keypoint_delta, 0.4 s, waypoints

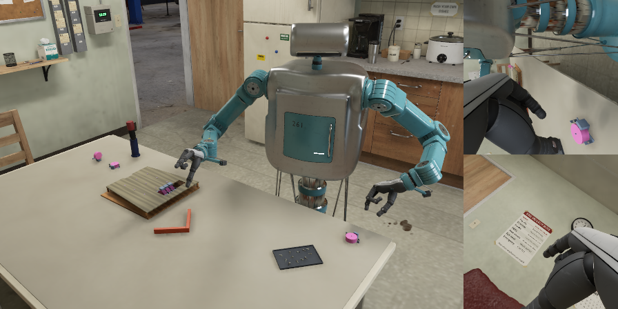R -186 643 1201, -36 48 -80, -20 -88 -43, 72, tips 15 -13 123, 15 105 124, 6 44 74. L 483 794 1188, -56 71 -44, 62 0 -79, 20, tips 15 -22 125, 15 -71 126, 6 -43 74. Base. Camera 899, -1 43 90, 100 3 0

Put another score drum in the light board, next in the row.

R500500500501504502499496498t500500500i500500501m500500500 L463567500497500504503500497t500500500i500500500m500500500 B500500500
